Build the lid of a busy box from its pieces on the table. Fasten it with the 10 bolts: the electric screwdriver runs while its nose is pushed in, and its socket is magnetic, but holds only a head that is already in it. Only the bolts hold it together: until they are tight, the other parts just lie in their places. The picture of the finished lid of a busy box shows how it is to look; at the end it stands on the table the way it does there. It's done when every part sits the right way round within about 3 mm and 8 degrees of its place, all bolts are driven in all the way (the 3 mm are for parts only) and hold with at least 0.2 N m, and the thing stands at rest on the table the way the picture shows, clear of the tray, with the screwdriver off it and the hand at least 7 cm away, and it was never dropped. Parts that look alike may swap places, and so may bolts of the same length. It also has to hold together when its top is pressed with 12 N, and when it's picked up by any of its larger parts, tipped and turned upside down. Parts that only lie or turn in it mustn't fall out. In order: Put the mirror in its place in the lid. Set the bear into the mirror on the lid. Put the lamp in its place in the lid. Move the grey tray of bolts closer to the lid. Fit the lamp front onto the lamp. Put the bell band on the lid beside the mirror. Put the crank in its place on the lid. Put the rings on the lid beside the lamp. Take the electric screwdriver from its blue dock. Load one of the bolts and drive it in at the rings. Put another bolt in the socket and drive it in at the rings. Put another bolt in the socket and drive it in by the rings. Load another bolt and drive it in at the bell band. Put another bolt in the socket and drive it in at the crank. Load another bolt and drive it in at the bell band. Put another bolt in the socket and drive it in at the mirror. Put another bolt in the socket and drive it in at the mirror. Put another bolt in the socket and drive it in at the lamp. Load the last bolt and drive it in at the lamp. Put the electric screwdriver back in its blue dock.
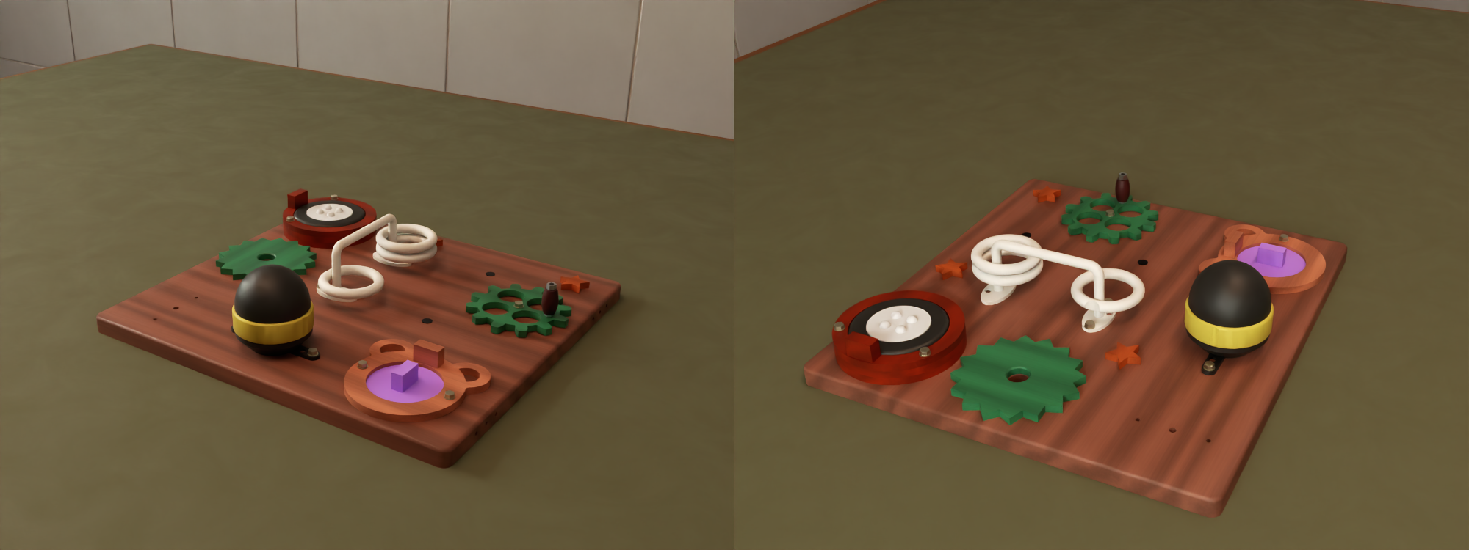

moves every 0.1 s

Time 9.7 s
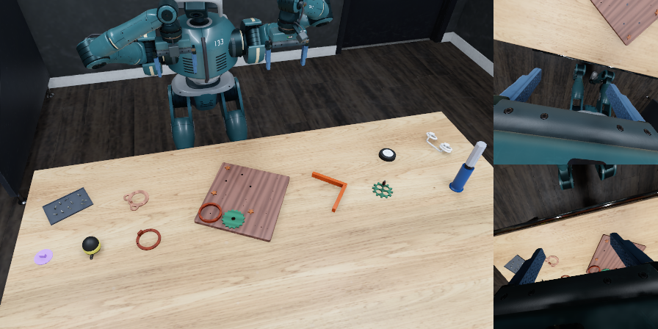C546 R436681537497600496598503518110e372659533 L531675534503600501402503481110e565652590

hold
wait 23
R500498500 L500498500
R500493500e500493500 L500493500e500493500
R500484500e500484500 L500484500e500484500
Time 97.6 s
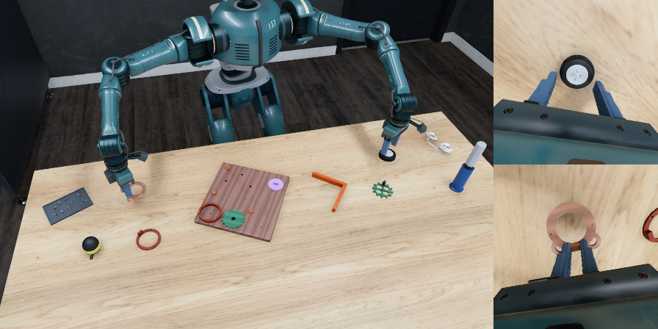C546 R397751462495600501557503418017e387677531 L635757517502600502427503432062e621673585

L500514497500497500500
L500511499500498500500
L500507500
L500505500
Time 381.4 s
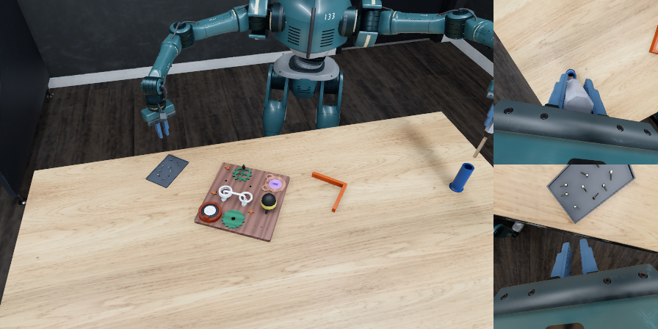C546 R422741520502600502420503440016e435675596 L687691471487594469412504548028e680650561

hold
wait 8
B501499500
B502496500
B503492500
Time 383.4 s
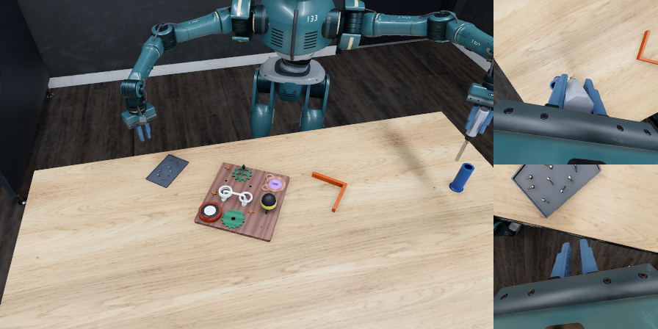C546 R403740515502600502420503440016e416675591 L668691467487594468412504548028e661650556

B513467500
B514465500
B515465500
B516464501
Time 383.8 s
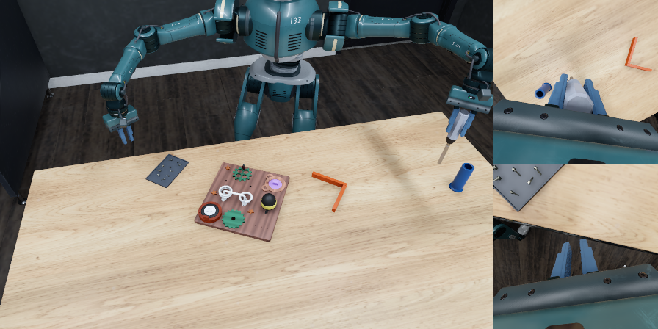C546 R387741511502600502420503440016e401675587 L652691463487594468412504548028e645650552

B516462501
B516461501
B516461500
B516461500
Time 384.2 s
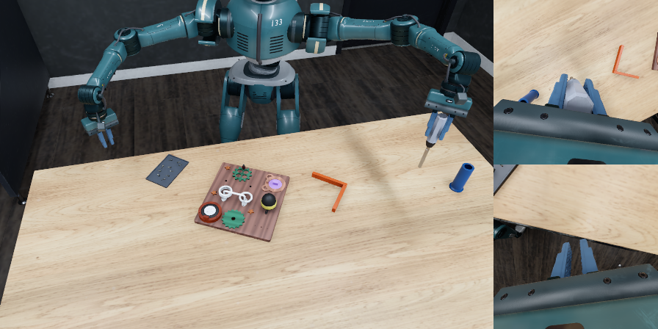C546 R370741507502600502420503440016e383675583 L635691459487594468412504548028e628650549

B516462500
B516462501
B515463501
B515464500
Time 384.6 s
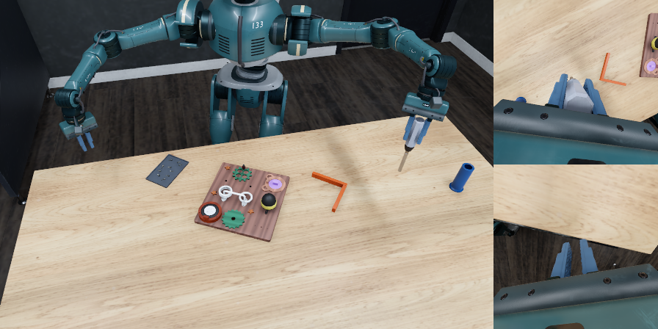C546 R353741502502600502420503440016e366675578 L618691455487594468412504548028e611650545

B515465500
B514467500
B513470500
B512472500
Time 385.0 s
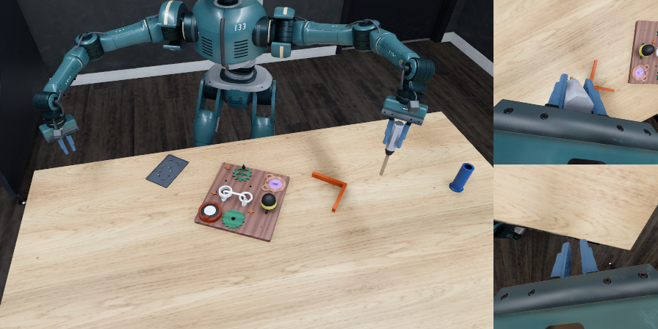C546 R337741499502600502420503440016e350675574 L602691451487594468412504548028e595650541

B511474501
B510476501
B508479500
B507483500
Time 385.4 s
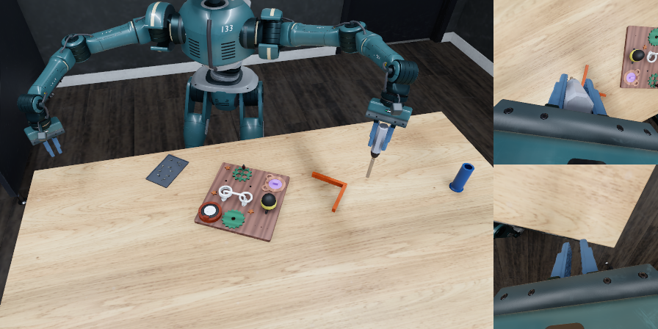C546 R326741496502600502420503440016e339675572 L591691449487594468412504547028e584650538

B506486500
B505489500
B503492500
B502495500
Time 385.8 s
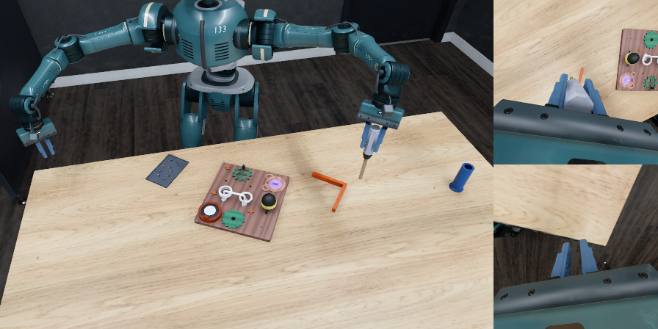C546 R321741494502600502420503440016e334675570 L586691447487594468412504547028e579650537

hold
hold
hold
hold
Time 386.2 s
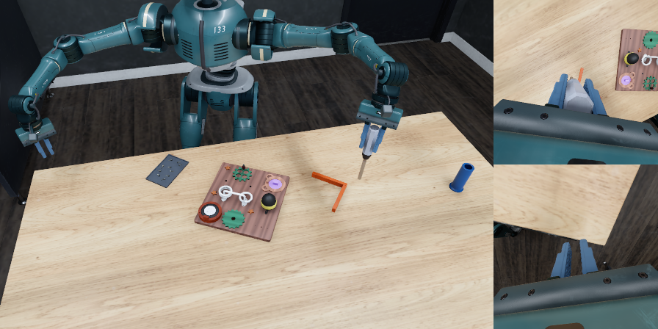C546 R321741494502600502420503440016e333675570 L586691447487594468412504547028e578650537

hold
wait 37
R502500500500500500492 L499499501500501499500
R508501501500499500500 L497499501499504499500
R516502502500498500500 L493499501498509497500
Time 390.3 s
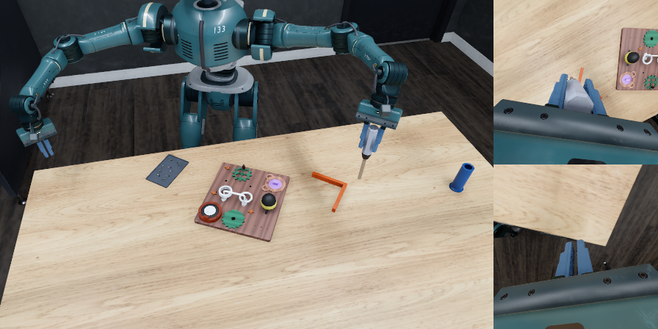C546 R322741494502600502421503439006e333675571 L585691447487594468413505550028e579650537

R528504502500496500500 L487499502497516495500
R539506501500494500500 L483498503496522493500
R548507501501493500500 L480498504496526491500
R552506501501493500500 L477498505496529490500
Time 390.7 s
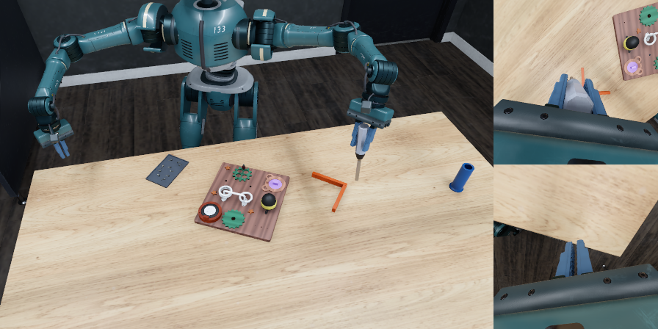C546 R338743495501600503426503433006e333676572 L578691448487594467433516573028e580650540

R553505501500493500500 L477499505495529490500
R553505501500493500500 L477499504495529490500
R555506501501493500500 L476499504495530490500
R554507501501493500500e508502483 L476499504496530490500
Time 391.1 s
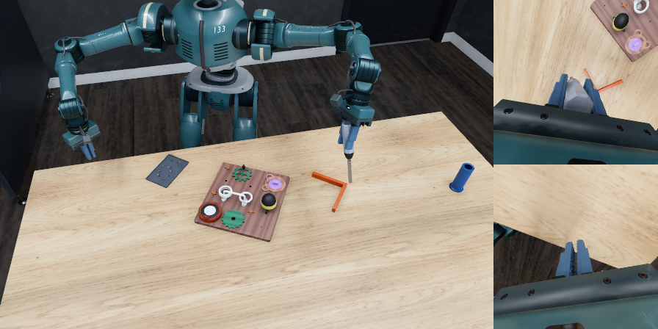C546 R362746496500600503433503426006e334678568 L568690449486593466475530592028e582651541

R554507501500492500500 L476499505496529490500
R553506501500492500500 L476498505495529490500
R554506503501493500500 L476499505495530490500e499496501
R554506504500493500500 L476500504496529490500
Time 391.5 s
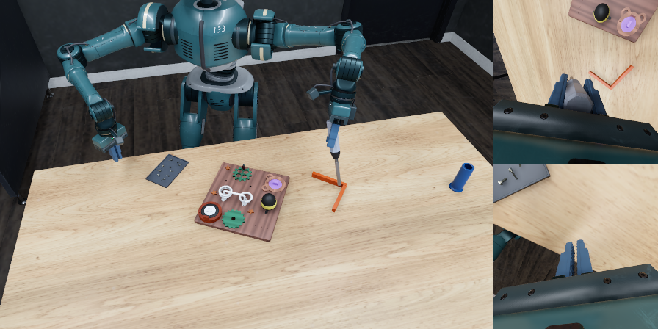C546 R385748497499600504442503419006e339680559 L558690451486593466522536591028e582650542

R553506504500493500500 L476499504496529490500
R552506504501493500500e521504473 L476499504496529490500
R553506503501493500500 L476499504495529490500
R550505502500493500500 L477499504495529489500
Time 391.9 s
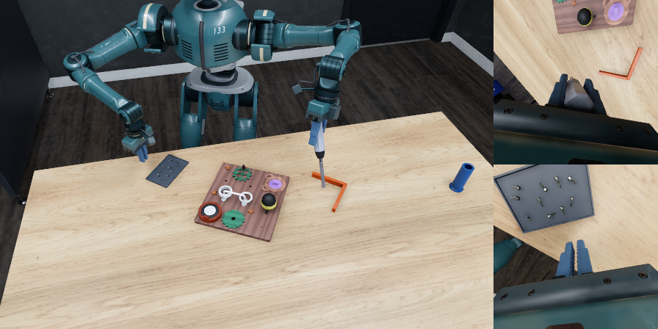C546 R406751499498600505450503413006e349682547 L548690452485593467559535573028e581649541

R546506502500494500500 L478499505496530489500
R537505501500495500500 L477499505496530490500e496494496
R524504500500497500500 L477499504496529490500
R513502500500498499500 L476498504496529490500
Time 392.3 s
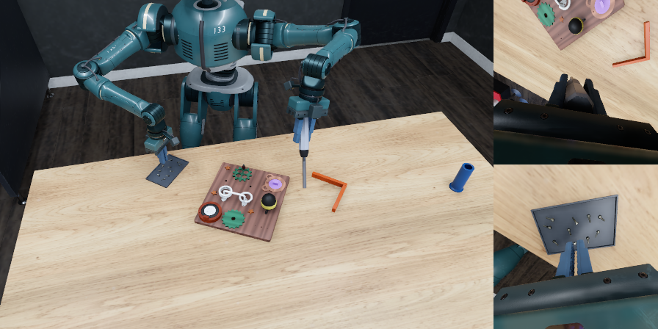C546 R425753500497600505458503409006e359685539 L536690454485593468591525532028e579647539

L476498504496529489500
L477497504496529489500
L477498504496529490500
L477499504496530490500
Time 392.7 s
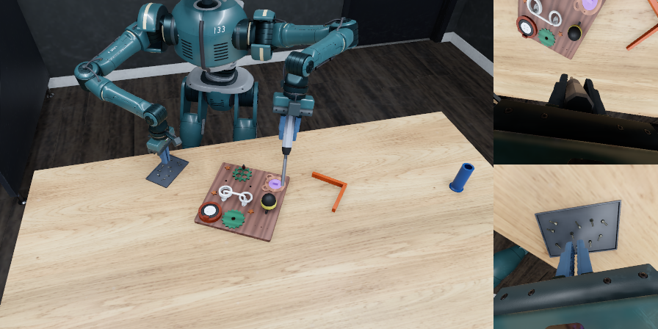C546 R426753500498600505459504409006e359685539 L526690456486594469599510487028e576646536

L476499504496530490500
L476499504496529489500e490492492
L476499504497529489500
L477498504497529490500
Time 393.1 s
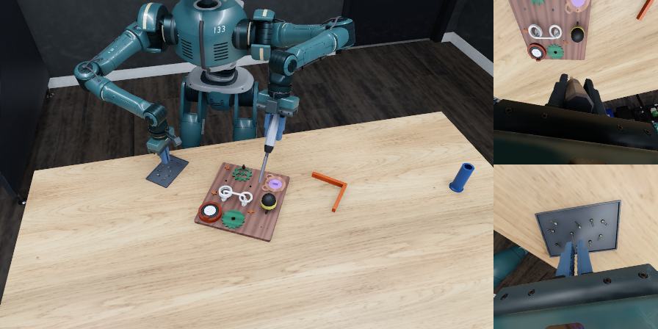C546 R426753500498600505459504409006e359685539 L515690458488595470584493446028e572643532

L477499504497529490500
L478499504496529490500
L477499505496530489500
L477499505497529489500e487492492
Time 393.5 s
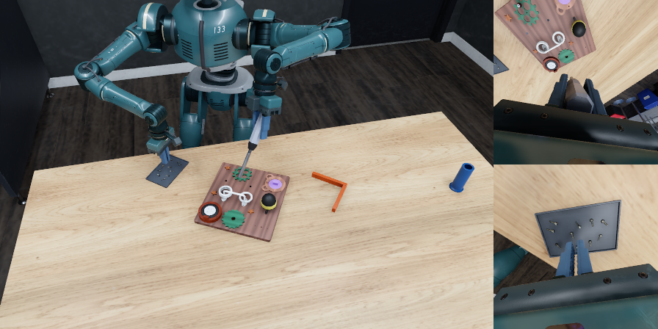C546 R426753500498600505459504409006e359685539 L505690461490595470550479416028e567642528

L476499505497529490500
L476498505497530490500
L477498504497529490500
L477498504497529489500
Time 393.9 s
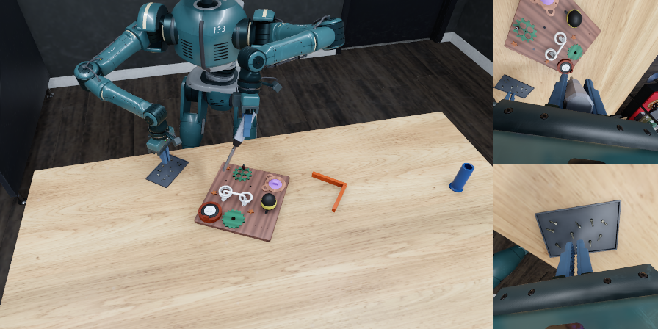C546 R426753500498600505459504409006e359685539 L495690463491595470505471405028e562640525

L476499504497530489500
L476498503497529490500e483494492
L477498503497529490500
L477498504497529489500
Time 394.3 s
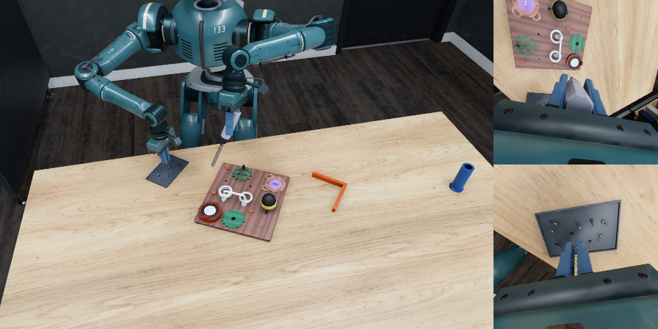C546 R426754500498600505459504409006e359685539 L485689465494595470458470414028e554638521

L476498505497529489500
L476499504498530489500
L477500504498529490500
L477500504498529489500e481496494
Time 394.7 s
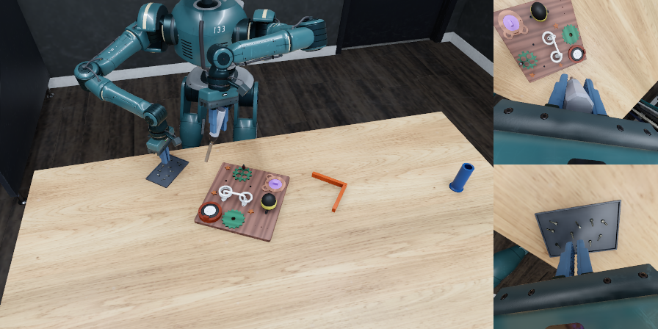C546 R426753500498600505459504409006e359685539 L475690467496595469421478442028e546637517

L477498504497530489500
L477498504497529489500
L476499504498530489500
L477499503498528490500
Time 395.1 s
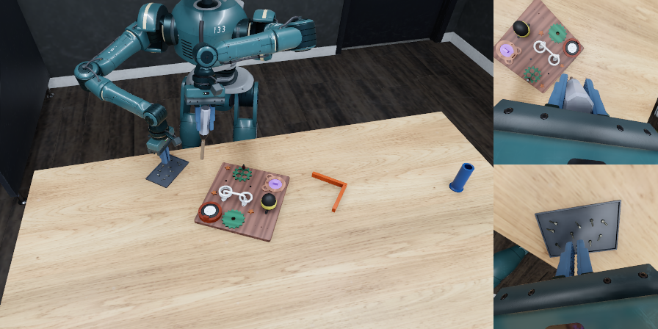C546 R426753500498600505459504409006e359685539 L465689468498594467402492483028e538636515

L479499503499525491500
L484499503499520493500
L490499502499513495500
L495499500499507497500
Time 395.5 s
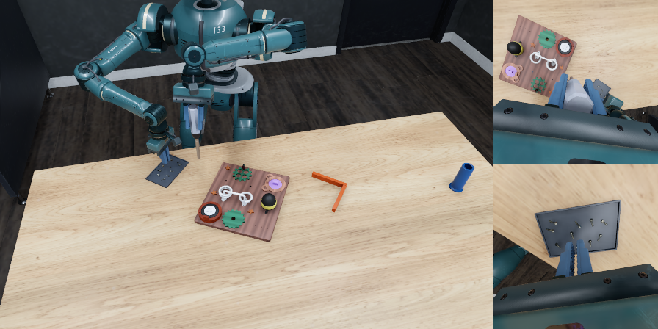C546 R426753500498600505459504409006e359685539 L459689469498594466401503514028e532636513

L498499500
hold
hold
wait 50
R500501501
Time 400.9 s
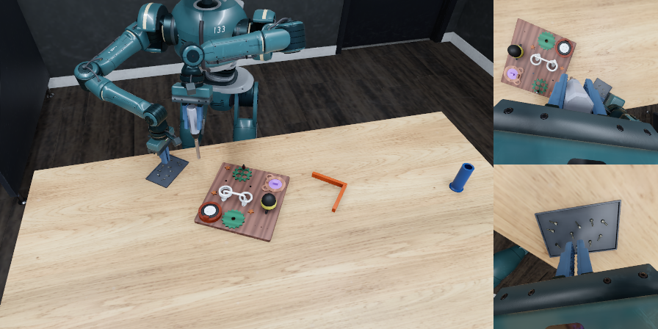C546 R426753500498600505459504409006e359685539 L458689469498594466401504516028e531636513

R500503501
R500505501
R500509502500499500500
R500513503
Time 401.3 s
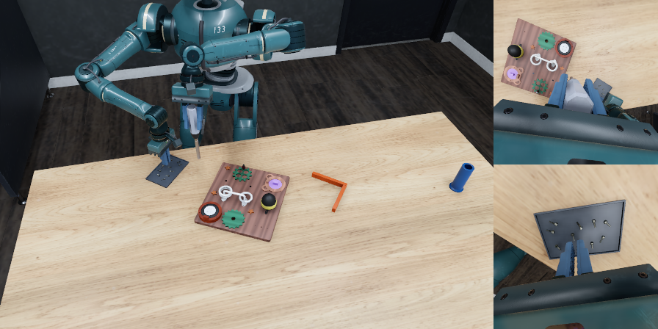C546 R426757500498600505459504409006e359686539 L458689469498594466401504516028e531636513

R501514503
R501514503
R501512502
R500508501
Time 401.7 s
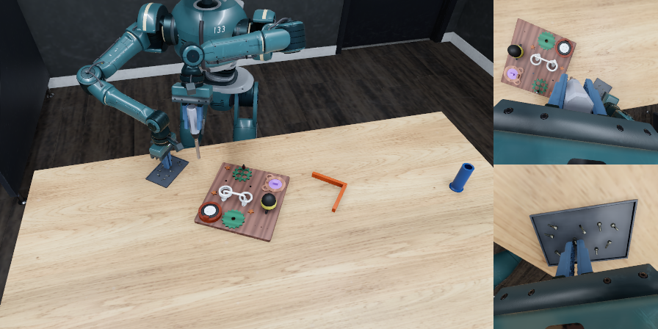C546 R426762501498600505459504409006e360689539 L458689469498594466401504516028e531636513

R500504501500499500500
R500502500
hold
hold
R500501500500500500497
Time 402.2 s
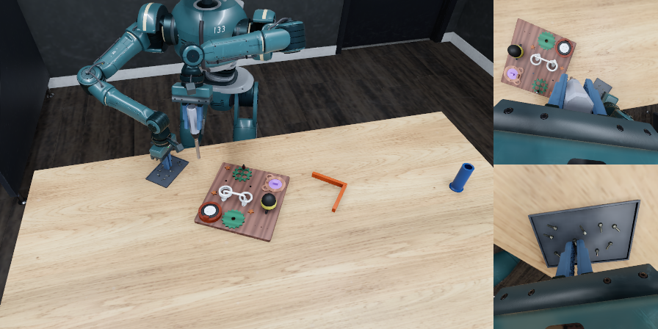C546 R426763501498600505460504408006e360690539 L458689469498594466401504516028e531636513

hold
hold
hold
hold
R500500501500500500497
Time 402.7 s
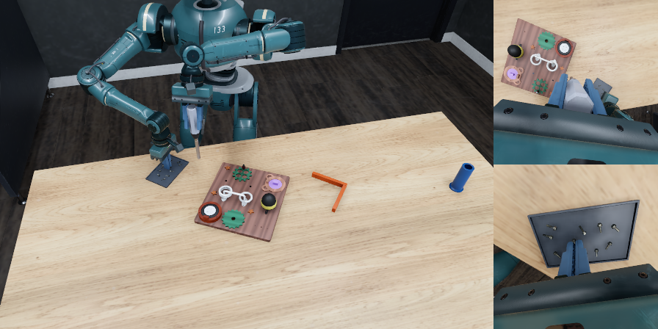C546 R426763501498600505460503408002e360690539 L458689469498594466401504516028e531636513

hold
hold
hold
hold
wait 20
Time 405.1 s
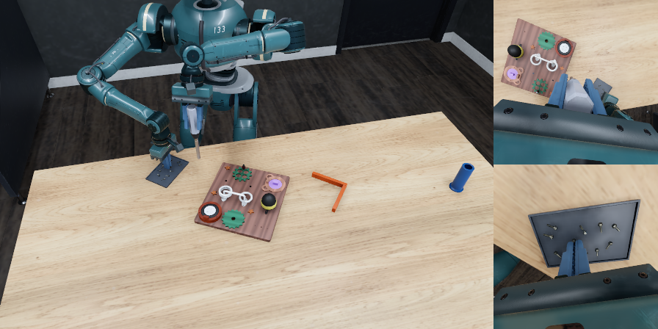C546 R426763501498600505460503408002e360690540 L458689469498594466401504516028e531636513

hold
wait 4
R501495499
R502490498500500498500 L501499500501501500500
R506484496499499494500
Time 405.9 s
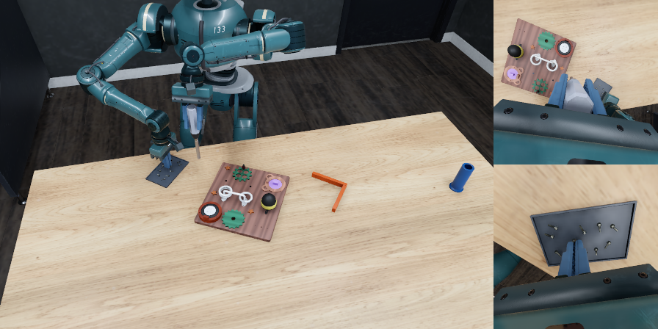C546 R426761501499600505460504408002e360689539 L458689469498594466401504516028e531636513

R510482492498498488500 L500499500500500500500
R518484487497497481500
R524487483496496475500
R526489481494496472500 L500499500
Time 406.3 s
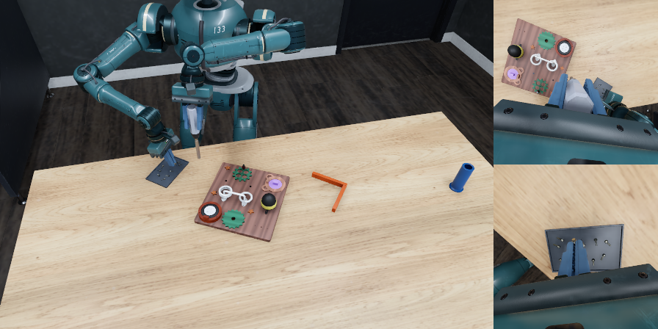C546 R434753496525597501466510406002e356690543 L458689469498594466401504516028e531636513

R528489479493496470500
R528489477492496469500
R528488477492496469500
R527488478492497469500
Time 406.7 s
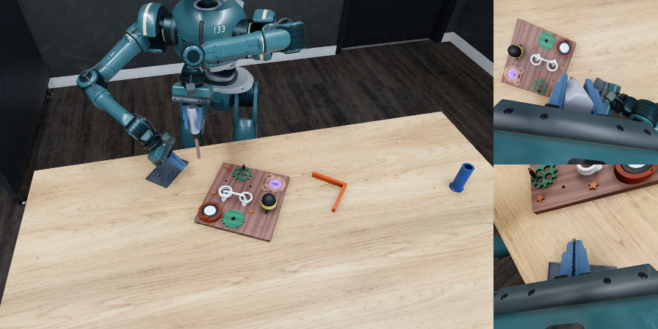C546 R444747488560580495476512404002e356699547 L458689469498594466401504517028e531636513

R527488479491498469500
R526487479491498470500
R524487480491498471500 L500500500
R521488482491499474500 L500502500
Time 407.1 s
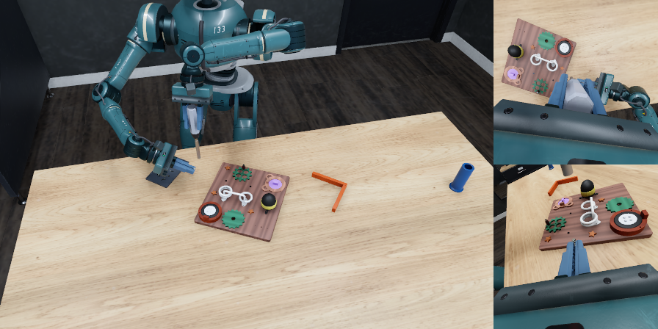C546 R455739478592539490486508401002e366715550 L458689469498594466401504516028e531636513

R517490485492500478500 L500506500e500499500
R512492490495500485500 L501512501
R507495495497500490500 L501516501
R503498498 L501518500
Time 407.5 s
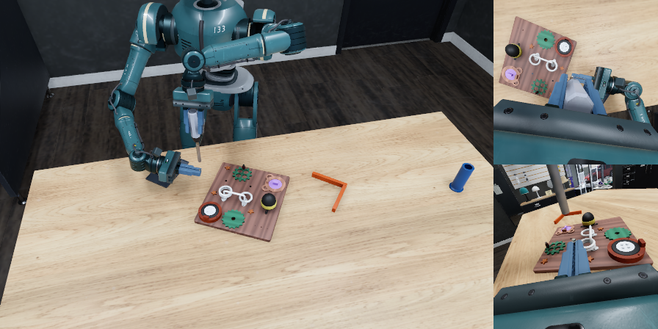C546 R460735474598514488487503401002e377722550 L459694469498594466401504516028e531637512

L500518500
L500513501
L500507501
L500502500
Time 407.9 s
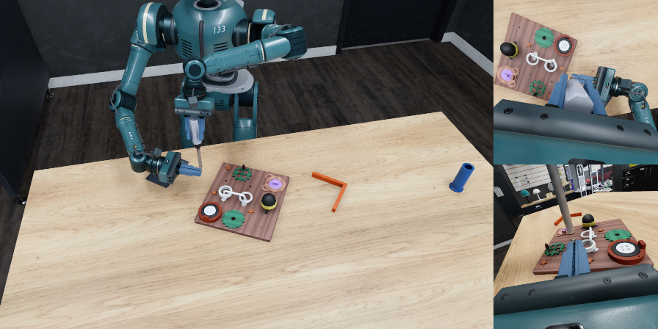C546 R460735473598513488487503401002e377722550 L459700469498594466401504516028e532640511

hold
hold
L500499501
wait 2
R500499500
R500500500
R500500500
